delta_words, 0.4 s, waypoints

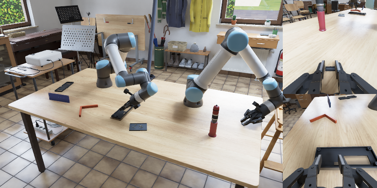R -138 745 1323, -70 64 30, 44 6 90, 43. L 657 791 1193, -84 50 -20, -23 0 97, 26. Camera 819, -1 44 90, 100 2 0

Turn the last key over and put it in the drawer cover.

R right 0 L down 4 tipaway 0
